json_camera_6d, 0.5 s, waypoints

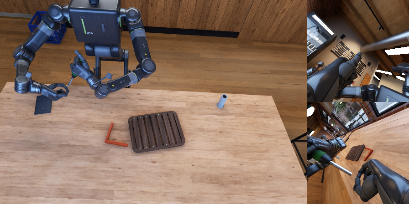R -476 -79 1183, 71 -33 62, 57 79 -24, 0, tips 18 40 106, 19 53 107, 6 45 63, -10 43 56, -22 41 51. L -377 -244 1073, -28 -88 39, 68 11 73, 0, tips 65 -95 79, 22 -34 67, 5 -31 64, -11 -27 59, -28 -39 73. Base. Camera 1881, 6 -61 -79
{"right": {"position": [-0.476, -0.079, 1.183], "rotation": [0.407, -0.520, -0.751, 0.569, 0.788, -0.237], "gripper": 0.000, "thumb": [0.018, 0.040, 0.106], "index": [0.019, 0.053, 0.107], "middle": [0.006, 0.045, 0.063], "ring": [-0.010, 0.043, 0.056], "little": [-0.022, 0.041, 0.051]}, "left": {"position": [-0.377, -0.244, 1.073], "rotation": [0.678, -0.469, -0.566, 0.679, 0.106, 0.727], "gripper": 0.000, "thumb": [0.065, -0.095, 0.079], "index": [0.022, -0.034, 0.067], "middle": [0.005, -0.031, 0.064], "ring": [-0.011, -0.027, 0.059], "little": [-0.028, -0.039, 0.073]}, "base": [0.000, 0.000, 0.000]}

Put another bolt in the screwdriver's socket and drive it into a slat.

{"right": {"position": [-0.474, -0.080, 1.182], "rotation": [0.407, -0.521, -0.751, 0.574, 0.785, -0.233], "gripper": 0.001, "thumb": [0.019, 0.045, 0.103], "index": [0.020, 0.049, 0.104], "middle": [0.006, 0.045, 0.062], "ring": [-0.010, 0.044, 0.056], "little": [-0.021, 0.041, 0.051]}, "left": {"position": [-0.377, -0.244, 1.073], "rotation": [0.679, -0.472, -0.562, 0.678, 0.110, 0.727], "gripper": 0.000, "thumb": [0.064, -0.095, 0.079], "index": [0.022, -0.036, 0.062], "middle": [0.005, -0.035, 0.059], "ring": [-0.012, -0.030, 0.055], "little": [-0.028, -0.039, 0.070]}, "base": [0.000, 0.000, 0.000]}
